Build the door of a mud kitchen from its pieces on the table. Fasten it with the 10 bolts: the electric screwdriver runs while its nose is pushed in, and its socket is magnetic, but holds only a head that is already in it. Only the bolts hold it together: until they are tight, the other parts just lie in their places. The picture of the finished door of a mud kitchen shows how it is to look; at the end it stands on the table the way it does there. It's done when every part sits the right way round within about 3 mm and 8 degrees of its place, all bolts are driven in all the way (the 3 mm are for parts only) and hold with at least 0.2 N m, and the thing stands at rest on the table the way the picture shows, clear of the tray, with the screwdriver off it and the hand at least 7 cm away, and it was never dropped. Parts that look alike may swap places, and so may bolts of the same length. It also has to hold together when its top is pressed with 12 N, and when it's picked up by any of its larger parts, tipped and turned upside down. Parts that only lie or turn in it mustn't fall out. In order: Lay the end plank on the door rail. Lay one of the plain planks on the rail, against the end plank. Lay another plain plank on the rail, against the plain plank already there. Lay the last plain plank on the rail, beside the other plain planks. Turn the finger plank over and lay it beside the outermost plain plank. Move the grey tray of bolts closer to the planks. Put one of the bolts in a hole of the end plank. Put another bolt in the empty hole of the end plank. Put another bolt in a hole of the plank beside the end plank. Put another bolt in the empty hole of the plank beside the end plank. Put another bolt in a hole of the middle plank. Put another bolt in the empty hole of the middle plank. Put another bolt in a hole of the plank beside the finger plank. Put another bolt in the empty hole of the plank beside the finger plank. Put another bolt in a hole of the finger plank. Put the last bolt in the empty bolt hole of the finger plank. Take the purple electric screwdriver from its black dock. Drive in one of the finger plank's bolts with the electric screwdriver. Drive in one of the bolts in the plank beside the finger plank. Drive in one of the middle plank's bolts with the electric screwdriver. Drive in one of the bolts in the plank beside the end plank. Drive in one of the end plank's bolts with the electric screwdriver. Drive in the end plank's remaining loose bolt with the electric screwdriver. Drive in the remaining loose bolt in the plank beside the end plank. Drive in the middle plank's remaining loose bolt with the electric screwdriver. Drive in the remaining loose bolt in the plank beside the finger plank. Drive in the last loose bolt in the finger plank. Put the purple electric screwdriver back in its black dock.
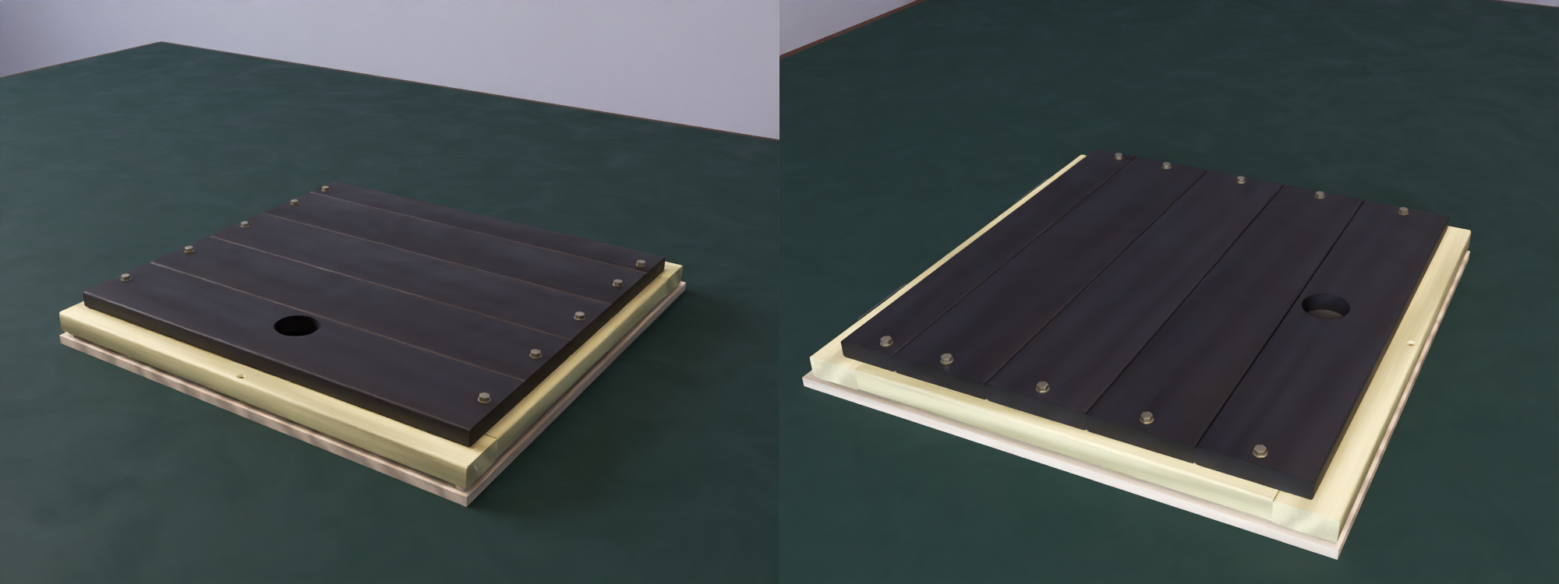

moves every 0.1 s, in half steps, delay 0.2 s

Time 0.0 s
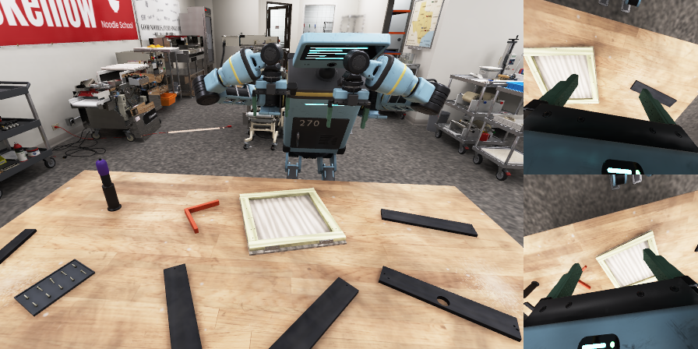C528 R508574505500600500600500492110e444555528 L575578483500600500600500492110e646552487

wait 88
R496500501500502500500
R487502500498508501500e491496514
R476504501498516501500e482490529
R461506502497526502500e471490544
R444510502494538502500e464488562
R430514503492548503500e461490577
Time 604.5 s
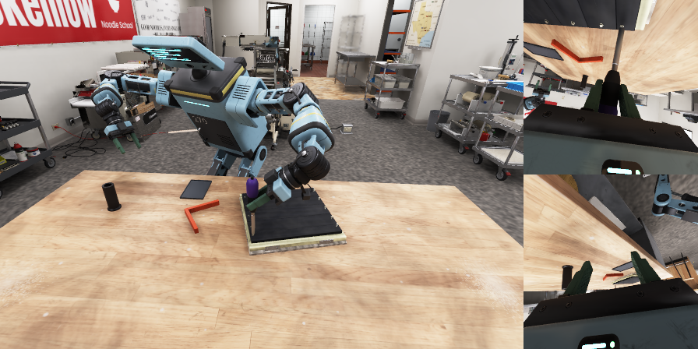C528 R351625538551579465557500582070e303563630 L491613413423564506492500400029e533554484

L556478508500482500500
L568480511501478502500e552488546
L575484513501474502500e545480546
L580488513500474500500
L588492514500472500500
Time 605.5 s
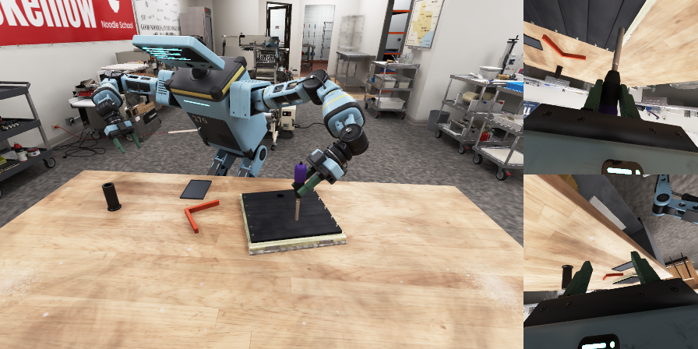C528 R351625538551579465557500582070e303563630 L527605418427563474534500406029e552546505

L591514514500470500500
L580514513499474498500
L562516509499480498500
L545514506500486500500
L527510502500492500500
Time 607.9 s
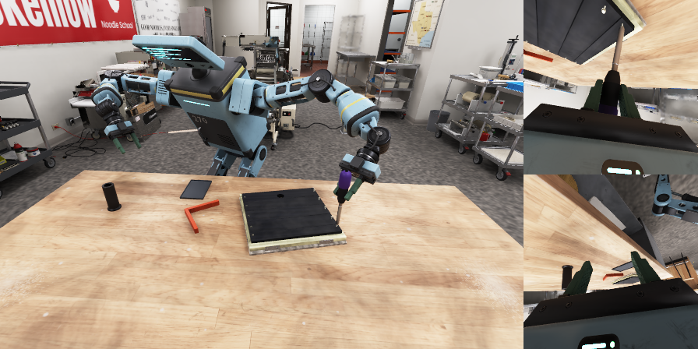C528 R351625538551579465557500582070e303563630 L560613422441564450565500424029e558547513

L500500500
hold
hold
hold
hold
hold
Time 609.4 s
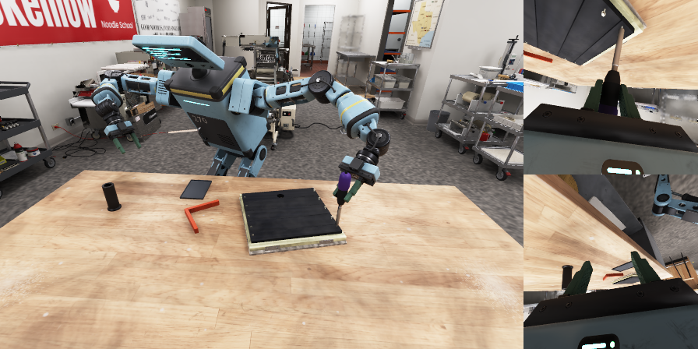C528 R351625538551579465557500582070e303563630 L560614423441564450565500424029e558548512

hold
L500512500
hold
hold
L499512498
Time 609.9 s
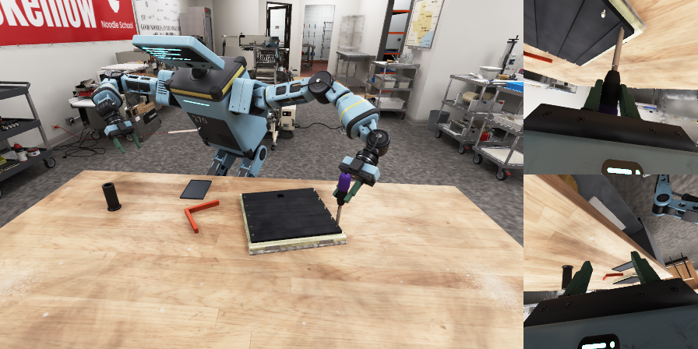C528 R351625538551579465557500582070e303563630 L560615423441564450565500424029e558548512

hold
hold
L499512498
hold
L500514500
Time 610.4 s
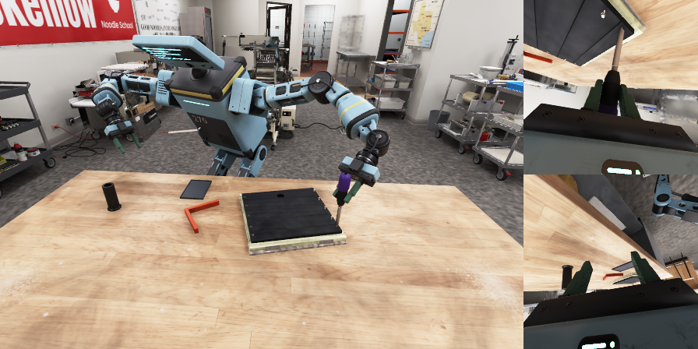C528 R351625538551579465557500582070e303563630 L559615423441564450565500424029e558548512

hold
L499512498
hold
hold
Le490496487
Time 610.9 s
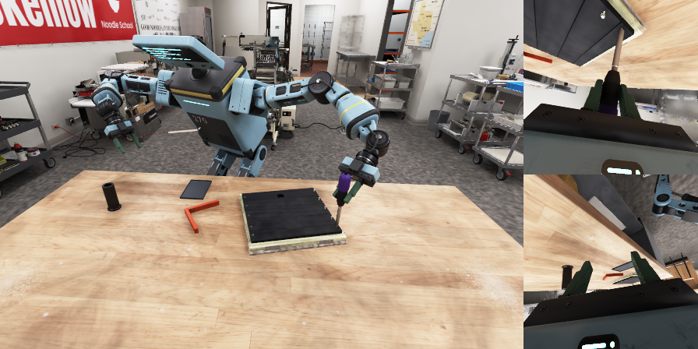C528 R351625538551579465557500582070e303563630 L560615423441564450565500424029e558549512

hold
L499512498
hold
hold
L500512500
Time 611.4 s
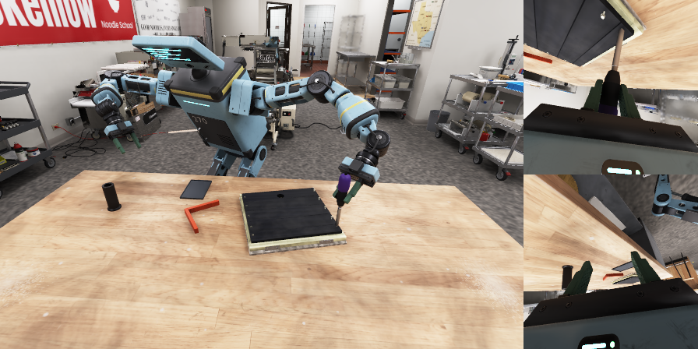C528 R350625538551579465557500582070e303563630 L559616423441564450565500424029e557548511

hold
L499512498
hold
hold
hold
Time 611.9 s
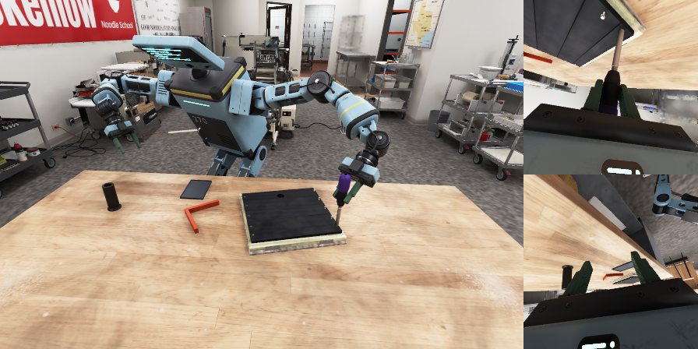C528 R351625538551579465557500582070e303563630 L560616423441564450565500424029e557548511

L500512500
hold
L499514498
hold
hold
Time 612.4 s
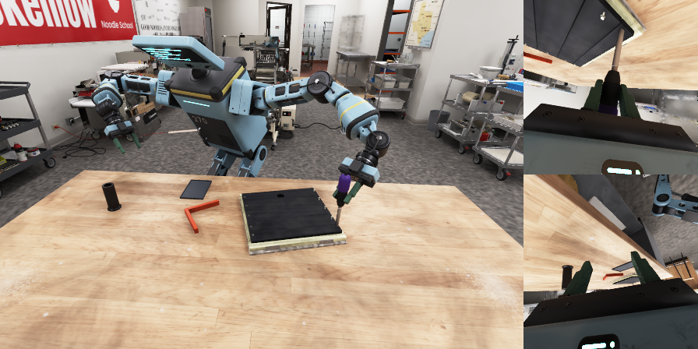C528 R351625538551579465557500582070e303563630 L560616423441563450565500424029e557548511

hold
hold
hold
L500514500
hold
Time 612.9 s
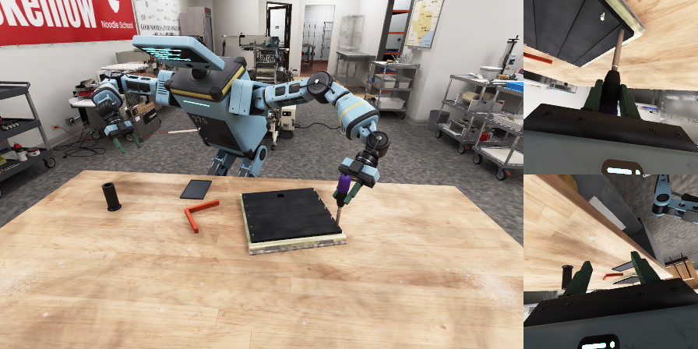C528 R351625538551579465557500582070e303563630 L560616423441564450565500424029e557548511

hold
hold
hold
L499512498
hold
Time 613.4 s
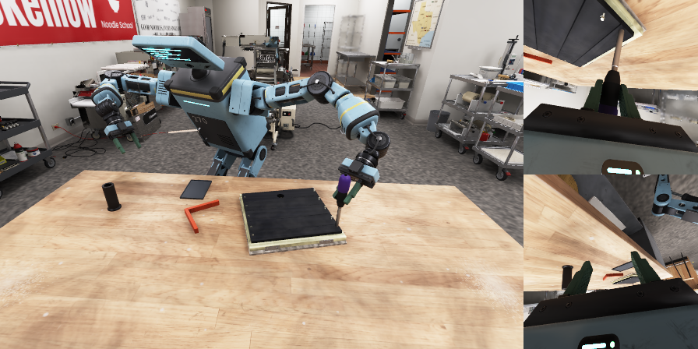C528 R351625538551579465557500582070e303563630 L560616423441563450565500424029e557548511

hold
Le496502491
hold
hold
hold
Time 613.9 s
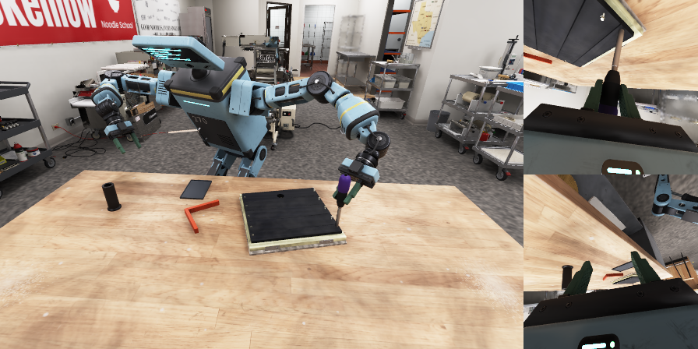C528 R351625538551579465557500582070e303563630 L560616423441563450565500424029e557548510

L499510498
L499506498
L499500498
L500492500
L500486500
L500478503
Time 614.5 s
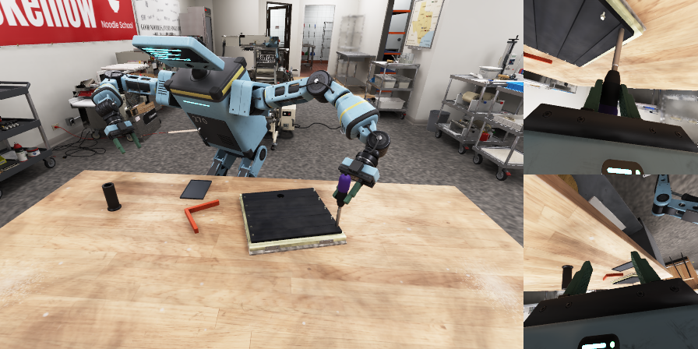C528 R351625538551579465557500582070e303563630 L559616423441564450565500424029e556547510

L500468510
L497474520
L493484528
L494490532
L494496535
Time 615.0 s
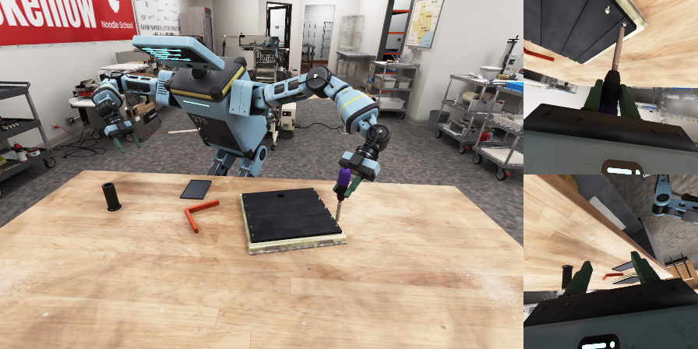C528 R351625538551579465557500582070e303563630 L559611425442564450565500424029e556542512

L494500529
L496502518
L499502508500502500500
L500502503
hold
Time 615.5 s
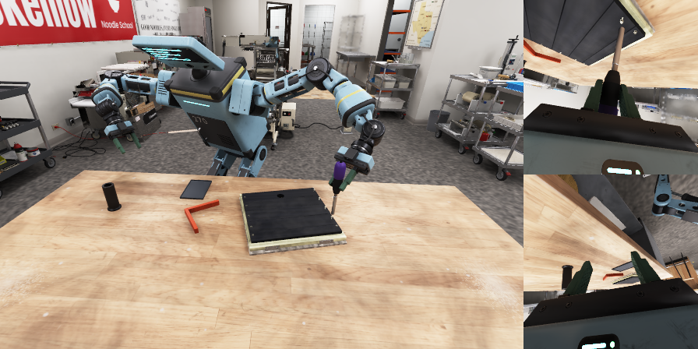C528 R351625538551579465557500582070e303563630 L558610432442564450565500424029e556537518

hold
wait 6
L500502500
L498504501
L498506501
L501508502
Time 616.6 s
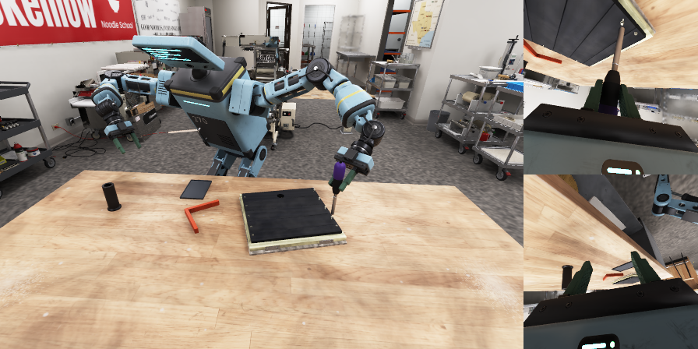C528 R351625538551579465557500582070e303563630 L558611432441564451564500424029e556537518

L501508502
L500508500
L500508500
L500508500
L500498500
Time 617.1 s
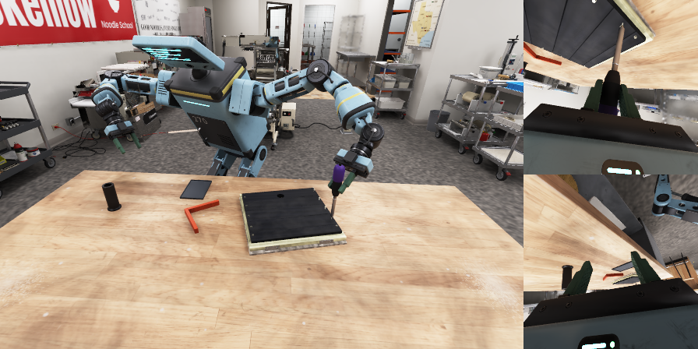C528 R351625538551579465557500582070e303563630 L557613432441564451564500423029e557538518

hold
hold
hold
hold
hold
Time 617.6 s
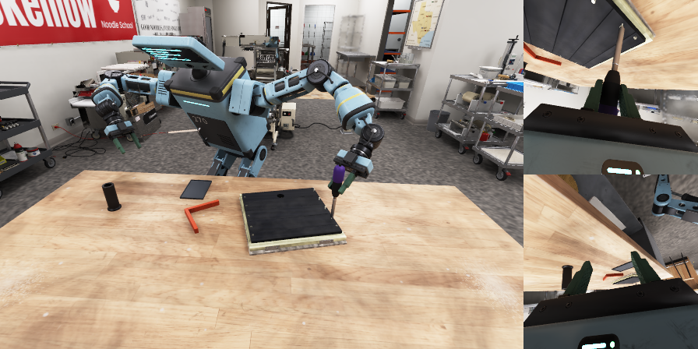C528 R351625538551579465557500582070e303563630 L558613432441564451564500424029e557538517

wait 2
L500496503
L500498503
L500502500
L500506500
L500506500
hold
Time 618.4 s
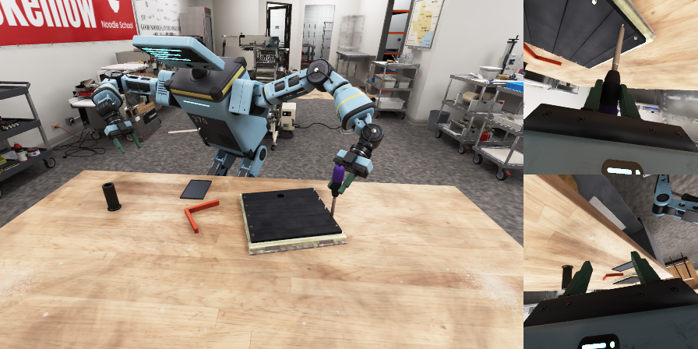C528 R351625538551579465557500582070e303563630 L558613433441564451564500424029e557538517

L500498500
hold
hold
hold
hold
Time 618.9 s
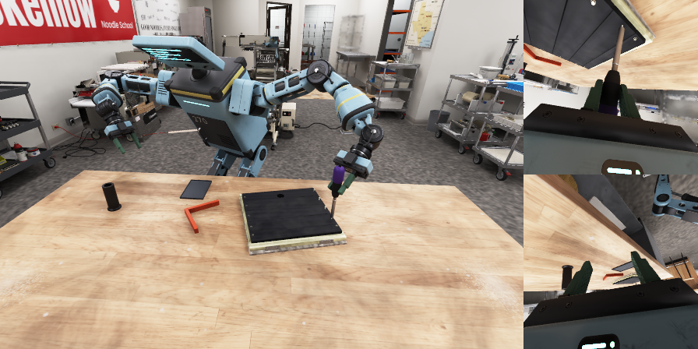C528 R351625538551579465557500582070e303563630 L558614432441564451564500424029e557539517

hold
hold
L498502501
L498508501
L498514501
L500514500
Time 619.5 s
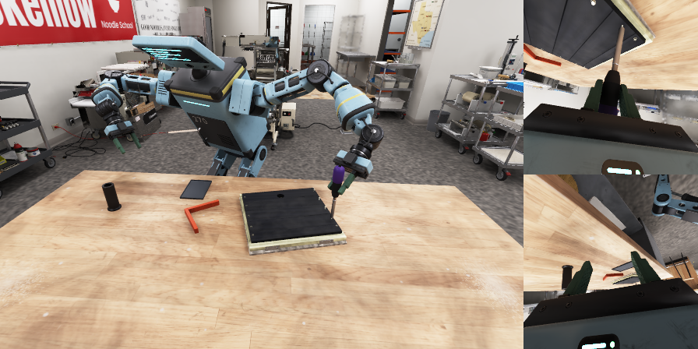C528 R351625538551579465557500582070e303563630 L558614433441564450564500424029e557539517

hold
L498510501501500502500
L497512500
hold
L497512500
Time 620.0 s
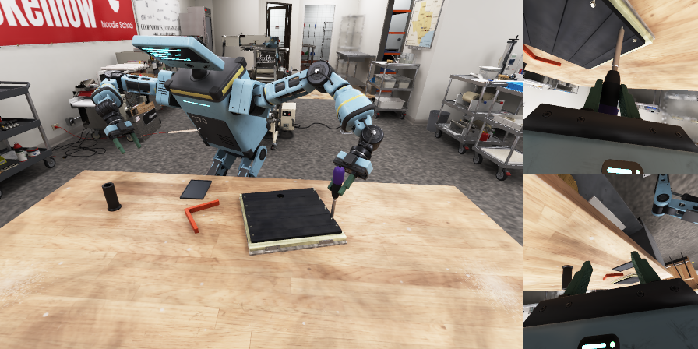C528 R351625538551579465557500582070e303563630 L558615433441564450565500424029e557539517

hold
hold
hold
L497512500
hold
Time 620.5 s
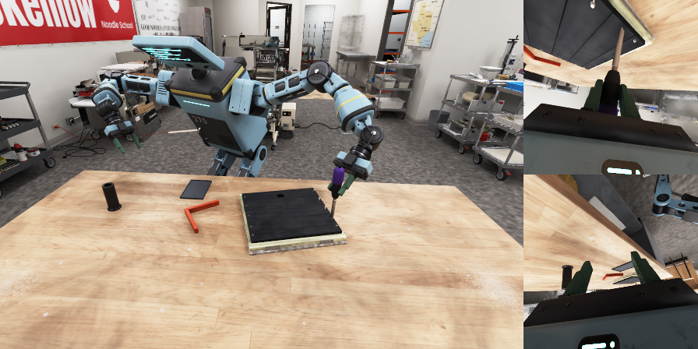C528 R351625538551579465557500582070e303563630 L558615433441564450565500424029e557539517

L497512500
hold
hold
L497512500
hold
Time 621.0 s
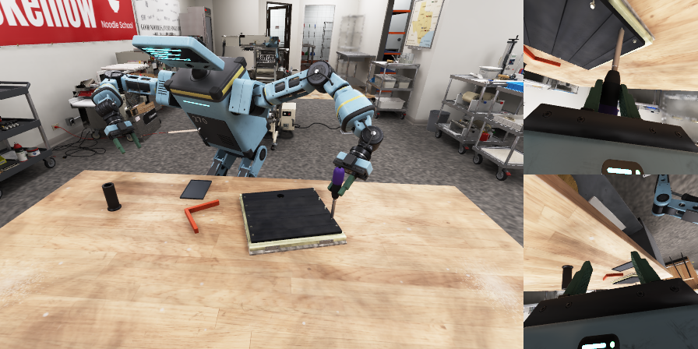C528 R351625538551579465557500582070e303563630 L558615433441564450565500424029e557540517

hold
hold
hold
Le494500489
hold
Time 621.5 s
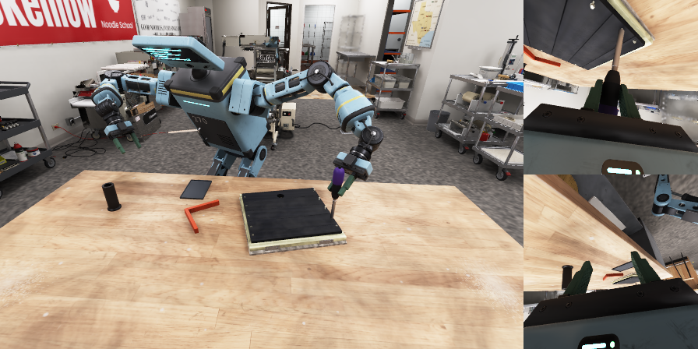C528 R351625538551579465557500582070e303563630 L558615433441564450565500424029e557540517

L497512500
hold
hold
hold
hold
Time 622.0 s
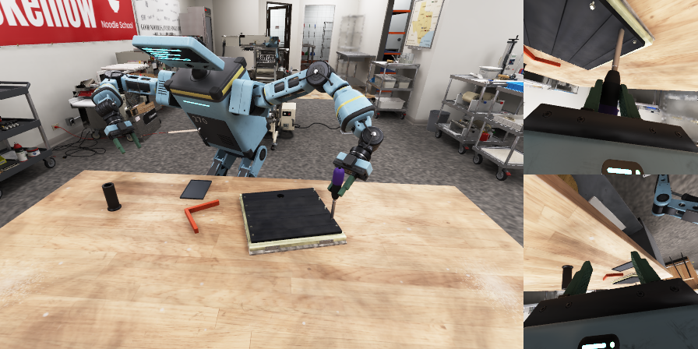C528 R351625538551579465557500582070e303563630 L558616433441564450565500424029e556539516

hold
hold
hold
hold
L497512500
